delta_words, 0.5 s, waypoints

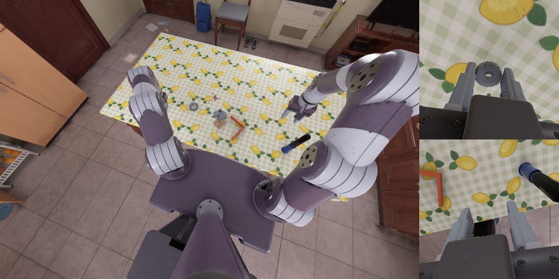R 391 591 351, 1 100 1, 91 0 -42, 50. L -324 828 584, -1 100 1, 100 1 0, 38. Base. Camera 884, 0 93 37, 100 0 0

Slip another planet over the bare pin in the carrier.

R right 1 L right 150 up 56 near 50 cw 31 close 10 B500500500
